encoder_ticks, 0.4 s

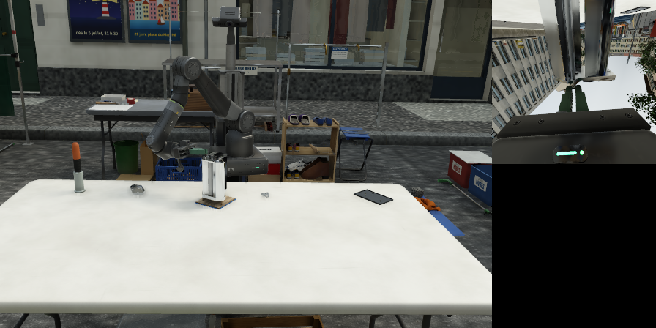R joints 61 56 86 82 104 37, 437 -254 978, 71 69 12, -70 72 -2, 6. Torso joints 445. Base. Camera 2240 -551 1518, -92 25 -31, 25 97 2
2739,2687,3023,2980,3237,2467,6,445,0,0,2048

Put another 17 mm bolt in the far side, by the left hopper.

2737,2687,3027,2980,3234,2463,0,445,0,0,2048
